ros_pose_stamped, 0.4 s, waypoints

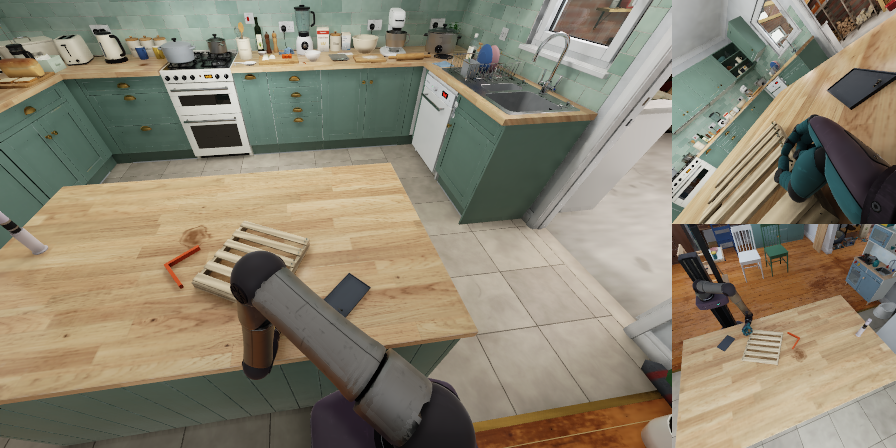R 505 279 57, 94 32 -12, 33 -94 3, 0, tips 18 37 106, 19 53 108, 6 43 69, -10 41 61, -21 40 56. Base. Camera 23 145 810, 70 -9 -71, -13 -99 0
pose: {position: {x: 0.5053, y: 0.2793, z: 0.0565}, orientation: {x: -0.738, y: -0.135, z: -0.654, w: 0.100}}
gripper: {position: 0.0000}
thumb: {thumb_x: 0.0175, thumb_y: 0.0373, thumb_z: 0.1057}
index: {index_x: 0.0189, index_y: 0.0531, index_z: 0.1077}
middle: {middle_x: 0.0063, middle_y: 0.0435, middle_z: 0.0692}
ring: {ring_x: -0.0099, ring_y: 0.0411, ring_z: 0.0615}
little: {little_x: -0.0215, little_y: 0.0402, little_z: 0.0558}
base: {forward: 0.0000, left: 0.0000, turn_left: 0.000}

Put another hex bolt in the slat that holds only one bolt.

pose: {position: {x: 0.5095, y: 0.2830, z: 0.0549}, orientation: {x: -0.741, y: -0.135, z: -0.650, w: 0.103}}
gripper: {position: 0.0003}
thumb: {thumb_x: 0.0176, thumb_y: 0.0384, thumb_z: 0.1053}
index: {index_x: 0.0186, index_y: 0.0526, index_z: 0.1070}
middle: {middle_x: 0.0063, middle_y: 0.0435, middle_z: 0.0690}
ring: {ring_x: -0.0099, ring_y: 0.0412, ring_z: 0.0623}
little: {little_x: -0.0214, little_y: 0.0397, little_z: 0.0562}
base: {forward: -0.0002, left: 0.0005, turn_left: 0.000}
